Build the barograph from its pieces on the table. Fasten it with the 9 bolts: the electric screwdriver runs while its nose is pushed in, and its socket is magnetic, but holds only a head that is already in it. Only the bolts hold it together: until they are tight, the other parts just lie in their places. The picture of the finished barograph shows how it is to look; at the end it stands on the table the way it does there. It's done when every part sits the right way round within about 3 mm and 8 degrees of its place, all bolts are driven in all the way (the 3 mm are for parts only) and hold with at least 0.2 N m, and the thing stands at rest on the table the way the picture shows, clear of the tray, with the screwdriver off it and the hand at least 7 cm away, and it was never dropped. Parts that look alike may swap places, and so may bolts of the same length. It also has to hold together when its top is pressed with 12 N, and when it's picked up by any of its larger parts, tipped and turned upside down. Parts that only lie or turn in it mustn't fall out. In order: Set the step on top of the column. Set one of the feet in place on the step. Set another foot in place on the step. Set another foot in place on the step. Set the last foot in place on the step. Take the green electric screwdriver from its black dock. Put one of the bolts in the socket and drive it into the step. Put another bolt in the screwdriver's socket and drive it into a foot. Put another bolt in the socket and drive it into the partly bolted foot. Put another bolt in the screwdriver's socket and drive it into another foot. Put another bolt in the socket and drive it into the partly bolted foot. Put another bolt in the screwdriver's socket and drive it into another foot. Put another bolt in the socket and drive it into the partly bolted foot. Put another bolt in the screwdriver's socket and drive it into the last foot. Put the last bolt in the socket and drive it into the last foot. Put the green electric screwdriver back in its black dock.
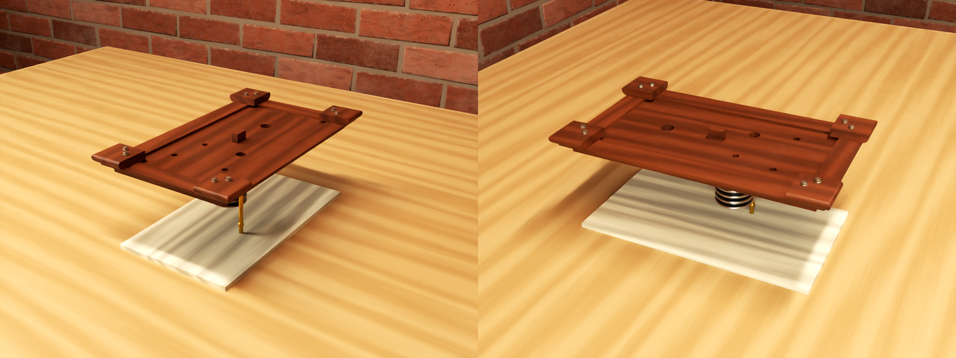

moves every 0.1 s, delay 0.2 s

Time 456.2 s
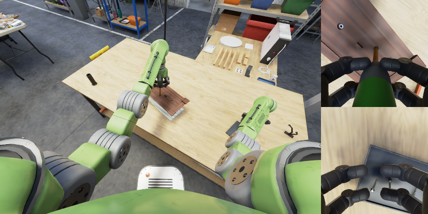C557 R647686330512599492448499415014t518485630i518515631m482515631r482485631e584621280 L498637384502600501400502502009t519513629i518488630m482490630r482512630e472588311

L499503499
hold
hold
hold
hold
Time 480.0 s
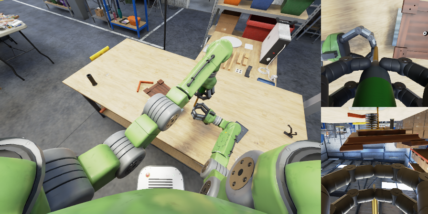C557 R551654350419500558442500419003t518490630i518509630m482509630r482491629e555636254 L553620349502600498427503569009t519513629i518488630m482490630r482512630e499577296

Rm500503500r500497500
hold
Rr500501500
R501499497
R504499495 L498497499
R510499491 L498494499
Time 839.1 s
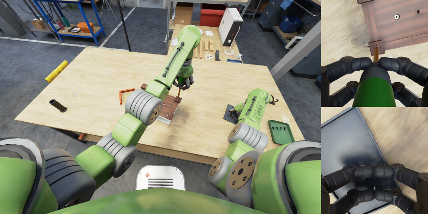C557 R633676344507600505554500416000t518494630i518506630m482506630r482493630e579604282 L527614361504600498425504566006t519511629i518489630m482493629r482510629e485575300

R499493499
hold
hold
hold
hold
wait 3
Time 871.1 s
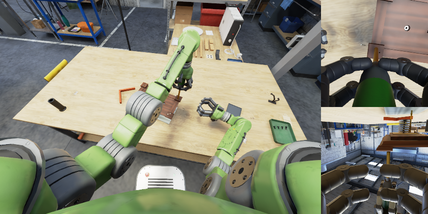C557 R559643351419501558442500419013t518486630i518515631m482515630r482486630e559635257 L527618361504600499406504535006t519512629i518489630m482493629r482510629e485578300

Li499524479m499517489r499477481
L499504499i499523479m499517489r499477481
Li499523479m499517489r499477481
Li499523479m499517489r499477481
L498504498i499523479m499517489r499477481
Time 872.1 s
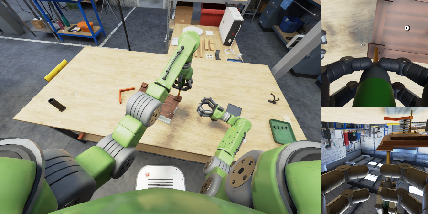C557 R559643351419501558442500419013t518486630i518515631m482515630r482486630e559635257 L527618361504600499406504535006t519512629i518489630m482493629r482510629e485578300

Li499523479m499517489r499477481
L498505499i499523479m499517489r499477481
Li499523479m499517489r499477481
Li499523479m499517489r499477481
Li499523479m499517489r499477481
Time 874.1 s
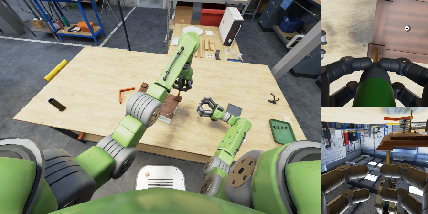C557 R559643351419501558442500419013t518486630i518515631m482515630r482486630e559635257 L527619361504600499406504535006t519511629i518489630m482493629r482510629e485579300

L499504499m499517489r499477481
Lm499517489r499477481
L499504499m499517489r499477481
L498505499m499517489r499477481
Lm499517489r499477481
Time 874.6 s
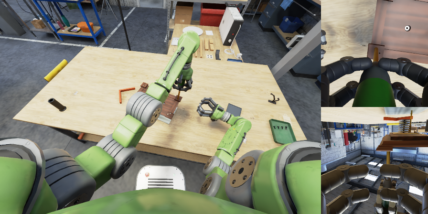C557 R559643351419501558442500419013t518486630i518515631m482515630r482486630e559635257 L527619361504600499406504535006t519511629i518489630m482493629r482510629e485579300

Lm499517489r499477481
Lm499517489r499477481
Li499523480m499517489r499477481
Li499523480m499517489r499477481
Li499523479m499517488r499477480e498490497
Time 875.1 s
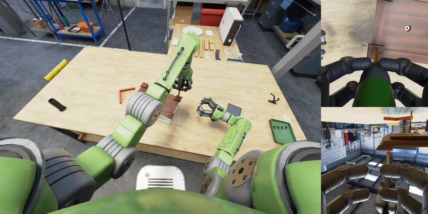C557 R559643351419501558442500419013t518486630i518515631m482515630r482486630e559635257 L527619362504600499406504535006t519511629i518489630m482493629r482510629e485579300

L499497499500498500500i499523479m499517488r499477480
L499484499500496500500i499523480m499517489r499477481e501487501
L499477499500495500500i499523479m499517488r499477480
L500472499t500489491i499523479m499517488r499477480e502485503
L499480497i499523479m499517488r499477480
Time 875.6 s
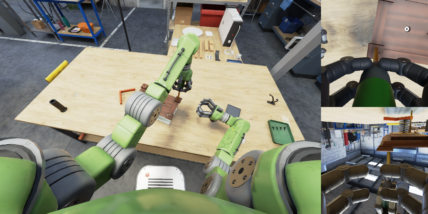C557 R559646351419501558442500419013t518486630i518515631m482515630r482486630e559635257 L527618361504600498405504531006t519512629i518489630m482493629r482510629e484575299

L499489498i499523479m499517488r499477480
L499494499t499489492i499523479m499517488r499477480
Li499523479m499517488r499477480e502503503
Re501500502 Li499523479m499517488r499477480
Li499523479m499517489r499477480
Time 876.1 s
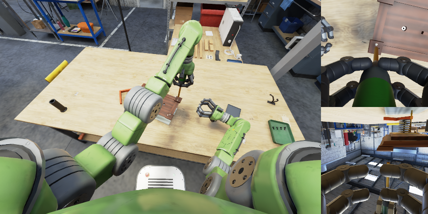C557 R559645351419501558442500419013t518486630i518515631m482515630r482486630e559636257 L527611361504600499405504530006t519511629i518489630m482493629r482510629e485572300

Li499523479m499517489r499477480
Li499523479m499517489r499477480
Li499523479m499517488r499477480
Li499523479m499517488r499477480
Li499523479m499517488r499477480
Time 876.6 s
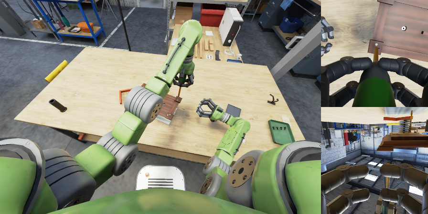C557 R559645351419501558442500419013t518486630i518515631m482515630r482486630e559635257 L527611361504600499405504530006t519511629i518489630m482493629r482510629e485573300

Li499523479m499517488r499477480
Li499523479m499517488r499477480
Li499523479m499517488r499477480
Li499523479m499517488r499477480
Li499523479m499517488r499477480
Li499523479m499517488r499477480
Li499523479m499517488r499477480
Li499523479m499517488r499477480
Li499523479m499517488r499477480
Li499523479m499517488r499477480
Li499523479m499517488r499477480
Li499523479m499517488r499477480
Li499523479m499517488r499477480
Li499523479m499517488r499477480
Li499523479m499517488r499477480
Li499523479m499517488r499477480
Li499523479m499517488r499477480
Li499523479m499517488r499477480
Li499523479m499517488r499477480
Li499523479m499517488r499477480
Li499523479m499517488r499477480
Li499523479m499517488r499477480
Li499523479m499517488r499477480
Li499523479m499517488r499477480
Li499523479m499517488r499477480
Li499523479m499517488r499477480
Li499523479m499517488r499477480
Li499523479m499517488r499477480
Li499523479m499517488r499477480
Li499523479m499517488r499477480
Li499523479m499517488r499477480
Li499523479m499517488r499477480
Li499523479m499517488r499477480
Li499523479m499517488r499477480
Li499523479m499517488r499477480
Li499523479m499517488r499477480
Li499523479m499517488r499477480
Li499523479m499517488r499477480
Li499523479m499517488r499477480
Li499523479m499517488r499477480
Li499523479m499517488r499477479
Li499523479m499517488r499477479
Li499523479m499517488r499477479
Li499523479m499517488r499477479
Li499523479m499517488r499477479
Li499523479m499517488r499477479
Lt500489492i499523479m499517488r499477479
Li499523479m499517488r499477479
Li499523479m499517488r499477479
Lt499490493i499523479m499517488r499476480
Li499523479m499517488r499476479
Li499523479m499517488r499476479
Li499523479m499517488r499477479
Li499523479m499517488r499477479
Li499523479m499517488r499477479
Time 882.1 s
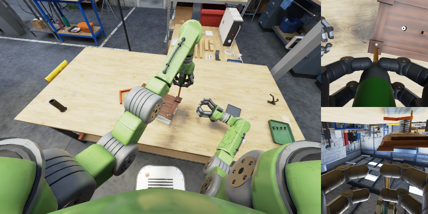C557 R559645351419501558442500419013t518486630i518515631m482515630r482486630e559635257 L527611361504600499405504530006t519511629i518489630m482493629r482510629e485573300

Li499523479m499517488r499477479
Li499523479m499517488r499477479
Li499523479m499517488r499477479
Li499523479m499517488r499477479
Li499523479m499517488r499477479
Li499523479m499517488r499477479
Li499523479m499517488r499477479
Li499523479m499517488r499477479
Li499523479m499517488r499477479
Li499523479m499517488r499477479
Li499523479m499517488r499477479
Li499523479m499517488r499477479
Li499523479m499517488r499477479
Li499523479m499517488r499477479
Li499523479m499517488r499477479
Li499523479m499517488r499477479
Li499523479m499517488r499477479
Li499523479m499517488r499476479
Li499523479m499517488r499476479
Li499523479m499517488r499477479
Li499523479m499517488r499477479
R499499499499500501500 Li499523479m499517488r499476479
R498499499498500501500 Li499523479m499517488r499476479
R497499500493500503500 Li499523479m499517488r499476479
R496499500487499505500 Li499523479m499517488r499477479
R495499500479500508500 Li499523479m499517488r499476479
R493500500471501510500 Li499523479m499517488r499476479
R491500501467501512500 Li499523479m499517488r499476479
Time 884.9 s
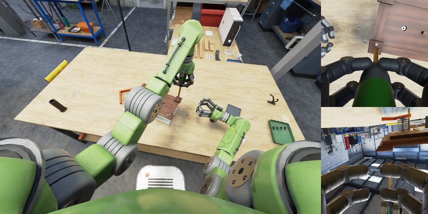C557 R558645351418504557443484419013t518486630i518515631m482515630r482486630e558634257 L527611361504600499405504530006t519511629i518489630m482493629r482510629e485573300

R491499501465503513500 Li499523479m499517488r499476479
R492500501464505513500 Li499523479m499517488r499476479
R493501501464506512500 Li499523479m499517488r499476479
R494503500464507512500 Li499523479m499517488r499476479
R495505500464509512500 Li499523479m499517488r499476479
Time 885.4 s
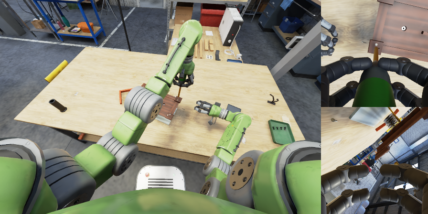C557 R553647352419523553451423459013t518486630i518515631m482515630r482485630e557631257 L527611361504600499405504530006t519511629i518489630m482493629r482510629e485573300

R496507501464511512500 Li499523479m499517488r499476479
R497508501465513512500i500499500 Li499523479m499517488r499476479
R497508501465514511500 Li499523479m499517488r499476479
R496509500465515510500 Li499523479m499517488r499476479
R497509500466517510500 Li499523479m499517488r499476479
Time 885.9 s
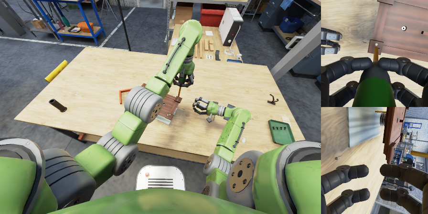C557 R552652353423540549471409528012t518486631i518514630m482515630r482485630e557628258 L527611361504600499405504530006t519511629i518489630m482493629r482510629e485573300

R497509500467518510500 Li499523479m499517488r499476479
R498510501468519509500 Li499523479m499517488r499476479
R499512501469521509500 Li499523479m499517488r499476479
R500513500470523509500 Li499523479m499517488r499476479
R500514500470524508500 Li499523479m499517488r499476479
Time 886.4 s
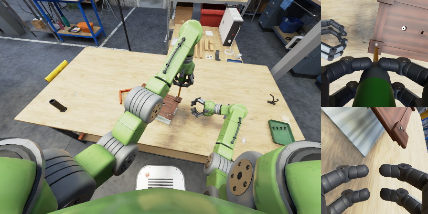C557 R551659354430556545506443582012t518486631i518514630m482515630r482485630e556624259 L527611361504600499405504530006t519511629i518489630m482493629r482510629e485573300

R500514501472524507500 Li499523479m499517488r499476479
R501514501475524507500 Li499523479m499517488r499476479
R500512501480521506500 Li499523479m499517488r499476479
R498509501485516504500 Li499523479m499517488r499476479
R494505504491510502500 Li499523479m499517488r499476479
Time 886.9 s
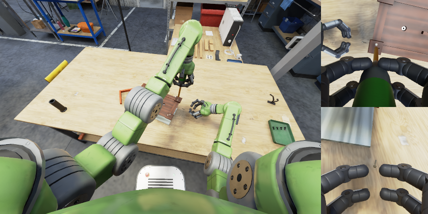C557 R552667354440568542550491586012t518486631i518514630m482515630r482485630e555621259 L527611361504600499405504530006t519511629i518489630m482493629r482510629e485573300

R489504507496505501500 Li499523479m499517488r499476479
R485504509 Li499523479m499517488r499476479
R482503511500500500500 Li499523479m499517488r499476479
R481503512 Li499523479m499517488r499476479
R481503511 Li499523479m499517488r499476479
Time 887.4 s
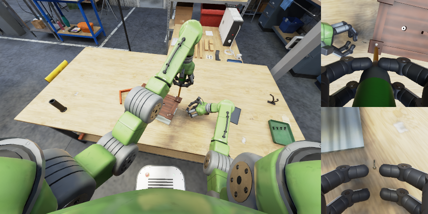C557 R547670358443571541558500581012t518486631i518514630m482515630r482485630e554621261 L527611361504600499405504530006t519511629i518489630m482493629r482510629e485573300

R484502508 Li499523479m499517488r499476479
R488501506 Li499523479m499517488r499476479
R493501504 Li499523479m499517488r499476479
R496500501 Li499523479m499517488r499476479
R498499500 Li499523479m499517488r499476479
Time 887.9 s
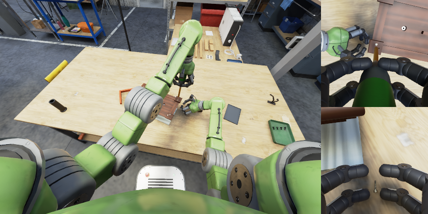C557 R539672364443571541558500581012t518486631i518514630m482515630r482485630e553622264 L527611361504600499405504530006t519511629i518489630m482493629r482510629e485573300

Li499523479m499517488r499476479
Li499523479m499517488r499476479
Li499523479m499517488r499476479
Li499523479m499517488r499476479
Li499523479m499517488r499476479
Li499523479m499517488r499476479
Li499523479m499517488r499476479
Li499523479m499517488r499476479
Li499523479m499517488r499476479
Li499523479m499517488r499476479
Li499523479m499517488r499476479
Lm499517488r499476479
Lm499517488r499476479
Lm499517488r499476479
Lm499517488r499476479
Lm499517488r499476479
Lm499517488r499476479
Lm499517488r499476479
Lm499517488r499476479
Lm499517488r499476479
Lm499517488r499476479
Lm499517488r499476479
Lm499517488r499476479
Lm499517488r499476479
Lm499517488r499476479
Lm499517488r499476479
Lm499517488r499476479
Lm499517488r499476479
Lt499490493m499517488
Lm499517488
Lm499517488
Lt500490493i499523479m499517488
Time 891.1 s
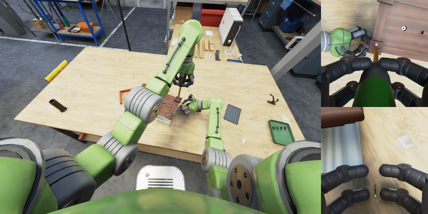C557 R539672364443571541558500581012t518486631i518514630m482515630r482485630e553622264 L527611361504600499405504530006t519511629i518489630m482493629r482510629e485573300

Li499523479m499517488
Li499523479m499517488r499476479
Lm499517488r499476479
Lm499517488
Lm499517488
Lm499517488
Lm499517488
Lm499517488
Lm499517488
Lm499517488
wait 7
Rt500501500m500499500r500501500
R498501500t500502499i500497499m500497499r500503499
R497503501t500503498i500495497m500495497r500505497
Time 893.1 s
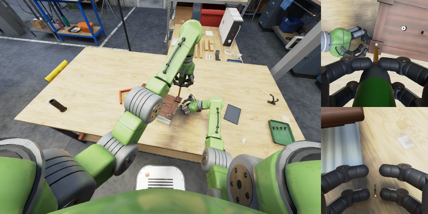C557 R539672364443571541558500581012t518486630i518514630m482514630r482486630e553622264 L527611361504600499405504530006t519511629i518489630m482493629r482510629e485573300

R497506501t500504498i500493497m500493497r500507497
R497508500t500500501i500501501m500501501r500499501
R498506500t500498502
R499503500i500504502
hold
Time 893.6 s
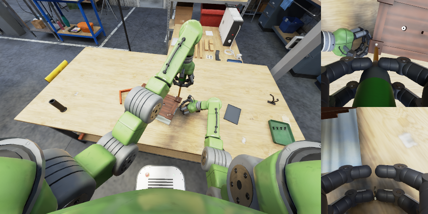C557 R538676365443571541558500581007t518488630i518511630m482511630r482489630e553623265 L527611361504600499405504530006t519511629i518489630m482493629r482510629e485573300

R499500499
Rt500503500i500499501m500499501r500501501
Rt500506500i500496501m500496501r500504501
Ri500495500m500495500r500505500
Rt500504500i500494500m500495500r500505500 Lt499490494
Rt500504500i500494500m500495500r500505500
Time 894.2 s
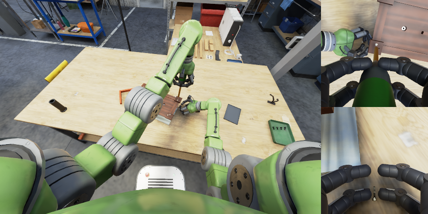C557 R538676365443571541558500581001t518492631i518510631m482510631r482490631e553623265 L527611361504600499405504530006t519511629i518489630m482493629r482510629e485573300

Rt500500499i500498499m500498499r500502499
Rt500502497i500495496m500496497r500504497
Rt500504496i500493494m500493495r500507495
Ri500494496m500493496r500507496
Rt500504498
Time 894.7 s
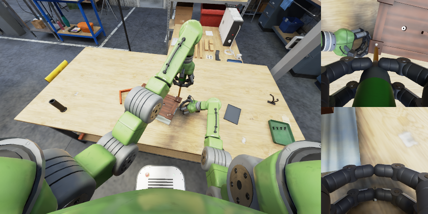C557 R538676365443571541558500581000t518494629i518506629m482507630r482493630e553623265 L527611361504600499405504530006t519511629i518489630m482493629r482510629e485573300

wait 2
R500498498i500494497
R501498497
R501498498
R503498497
R505498495
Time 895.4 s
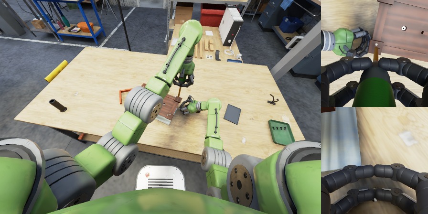C557 R539676365443571541558500581000t518494629i518506630m482507630r482493630e553623265 L527611361504600499405504530006t519511629i518489630m482493629r482510629e485573300

R509499493
R512499491
R514499489
R515499488
R515499487499500499500
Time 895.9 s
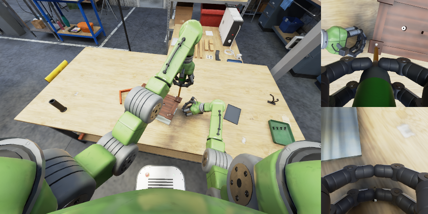C557 R545676360443571541558500581000t518494629i518506630m482507630r482493630e554623262 L527611361504600499405504530006t519511629i518489630m482493629r482510629e485573300

R515499487
R516499488500500500500
R516499487
R515499488
R513499489
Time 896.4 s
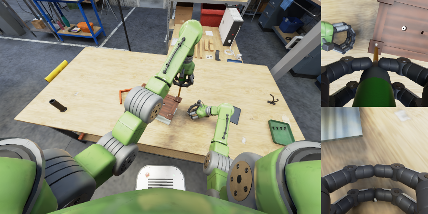C557 R554676354443571541558500581000t518494629i518506630m482507630r482493630e555622259 L527611361504600499405504530006t519511629i518489630m482493629r482510629e485573300

R509500491
R506499494
R503499496
R500500498
hold
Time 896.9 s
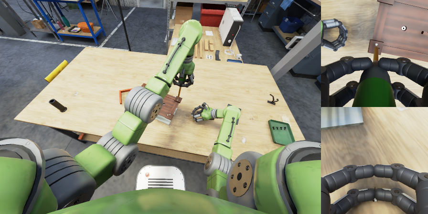C557 R559676350443571541558500581000t518494629i518506630m482507630r482493630e556622258 L527611361504600499405504530006t519511629i518489630m482493629r482510629e485573300

R499500499
hold
hold
hold
hold
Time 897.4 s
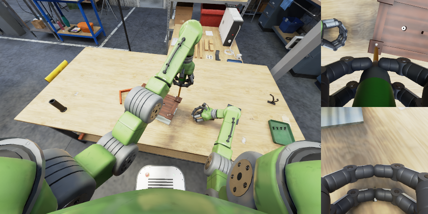C557 R558676350443571541558500581000t518494629i518506630m482507630r482493630e556622258 L527611361504600499405504530006t519511629i518489630m482493629r482510629e485573300

Lr500476478
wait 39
Rt500502499i500496498m500495497r500505497
Rt500497500i500502499m500501499r500499499
Rt500492501i500508500m500507500r500493500
Rt500491502i500509501m500508501r500491501
Rt500494501m500507501
Ri500504501m500504501
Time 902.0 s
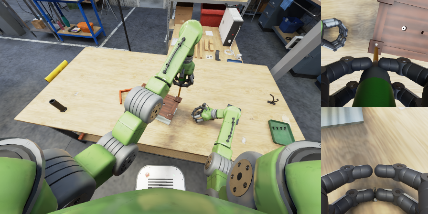C557 R558676350443571541558500581008t518487631i518512630m482512630r482488630e556622258 L527611361504600499405504530006t519511629i518489630m482493629r482510629e485573300

Rm500503500
Rr500498500
R500498499
R500495499
R499493500500500499500m500499500
R499492499498500497500r500501500
R498494499495500494500
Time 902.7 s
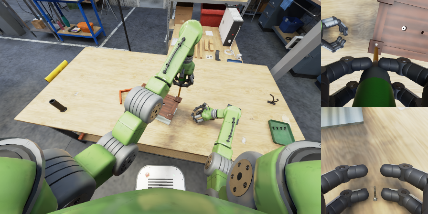C557 R559675350443572541558500581015t518484631i518515631m482516630r482483631e555622258 L527611361504600499405504530006t519511629i518489630m482493629r482510629e485573300

R498497500493500490500
R498499500489500484500
R498500500486500480500
R498501500485500478500
R498501500485500478500
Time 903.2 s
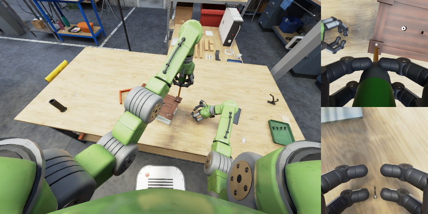C557 R559674350462589527558500581015t518484631i518515631m482515630r482485630e554619261 L527611361504600499405504530006t519511629i518489630m482493629r482510629e485573300

R498500500487500481500
R498499500490500485500
R498499499493500490500
R498499499496500495500
hold
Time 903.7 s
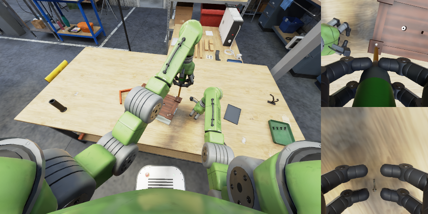C557 R559675350491599507558500581015t518484631i518515631m482515630r482485630e551614270 L527611361504600499405504530006t519511629i518489630m482493629r482510629e485573300

hold
hold
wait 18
Lt500490493
hold
hold
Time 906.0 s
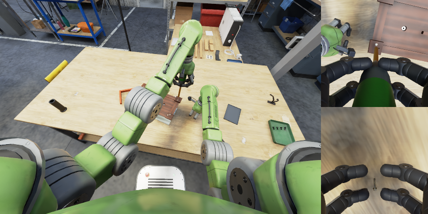C557 R559675350493600505558500581015t518484631i518515631m482515630r482485630e551614270 L527611361504600499405504530006t519511629i518489630m482493629r482510629e485573300

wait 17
Lt499491494
R499501499t500501499i500498499m500498499r500502499
R499504499500499500500t500503498i500495498m500495498r500505498
R499507499500498500500t500504498i500493497m500494497r500506497
R498509499t500504498i500494497m500494497r500506497
R498509499500499499500t500504499i500495498r500505498
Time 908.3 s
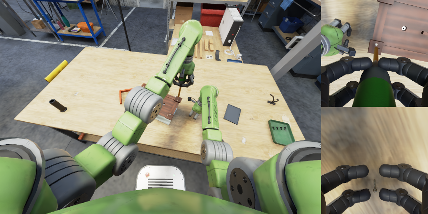C557 R559677350493600504557500582008t518487629i518511629m482511629r482488629e551615271 L527611361504600499405504530006t519511629i518489630m482493629r482510629e485573300

R499506500t500499502i500504503m500503503r500497503
hold
R499500499m500504503
R499500498t500503501i500498501m500499502r500501502
Rt500505500i500495500m500496501r500504501
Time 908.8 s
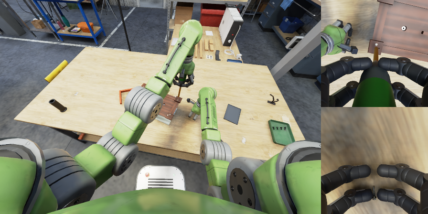C557 R559680350494600504556500583009t518488630i518512631m482511630r482489630e551616271 L527611361504600499405504530006t519511629i518489630m482493629r482510629e485573300

Rt500505500i500495500
Rt500505500i500495500m500495500r500505500
Rt500499500i500499500m500499500r500501500
Rt500501498i500496497m500497498r500503498
Rt500502497i500495496m500496497r500504497
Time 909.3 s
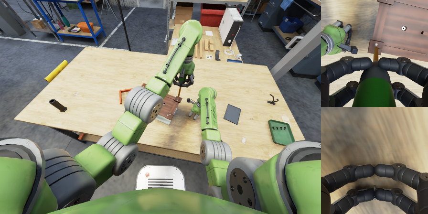C557 R559680350494600504556500583000t518493631i518508631m482507630r482493630e551616271 L527611361504600499405504530006t519511629i518489630m482493629r482510629e485573300

Rt500503498m500496498
Ri500496498m500495498r500505498
Rt500503499i500495498
R499495499i500495497m500494497r500506497
R499490498t500503498i500495497
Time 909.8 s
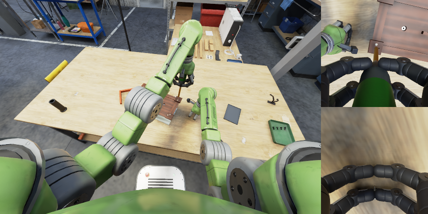C557 R559680350494600504556500583000t518494630i518506630m482507630r482493630e551616271 L527611361504600499405504530006t519511629i518489630m482493629r482510629e485573300

R499486499t500503498
R500485499
R499490499
hold
hold
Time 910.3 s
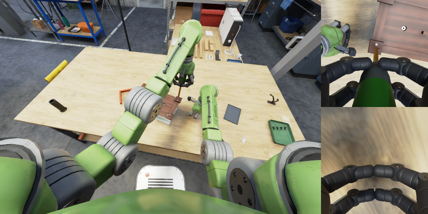C557 R559674350494600505556500583000t518494629i518506629m482507630r482493630e551614271 L527611361504600499405504530006t519511629i518489630m482493629r482510629e485573300

hold
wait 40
R499498499501499501500
R499498499501498501500
R499497499502495501500
R498496500504489503500
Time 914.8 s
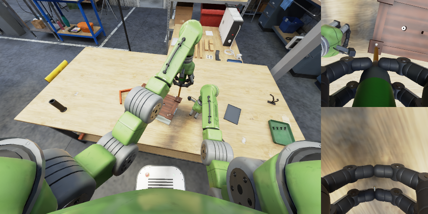C557 R559674350493600505555500583000t518494629i518506629m482507630r482493630e551614270 L527611361504600499405504530006t519511629i518489630m482493629r482510629e485573300

R497494501507483506500
R497492501511476507500
R496490501514471507500
R495490502516469507500
R495490502518468507500
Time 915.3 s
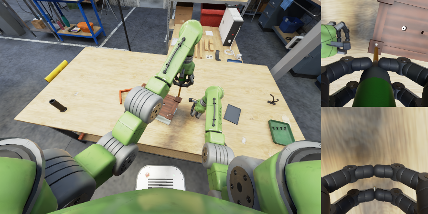C557 R557670352477596518516486598000t518494629i518506629m482507630r482493630e552616266 L527611361504600499405504530006t519511629i518489630m482493629r482510629e485573300

R495490502520468506500
R495490503522469504500
R495491502524471503500
R495491502525472502500
R495490502526473501500
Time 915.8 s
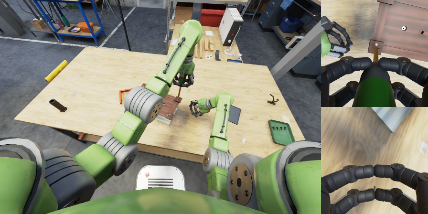C557 R554665354454582534464448578000t518494629i518506629m482507630r482493630e554621262 L527611361504600499405504530006t519511629i518489630m482493629r482510629e485573300

R496490502528474501500
R496490502529475500500
R495490503530477498500
R494490503532479497500
R494491502533481497500
